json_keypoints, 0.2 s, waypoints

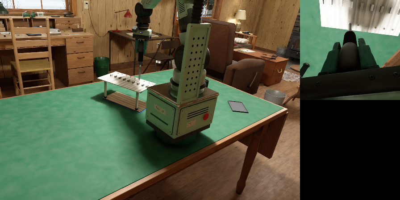R 406 -58 1072, 0 0 -100, 79 61 0, 34. Camera -661 738 1392, 69 -58 -42, -61 -79 8
{"arm": {"points": [405.4, -57.2, 1191.8, 384.3, -74.2, 1071.8, 427.4, -41.2, 1071.8]}}

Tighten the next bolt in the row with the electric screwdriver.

{"arm": {"points": [418.9, -57.4, 1198.8, 411.1, -63.9, 1078.8, 427.0, -51.7, 1078.8]}}
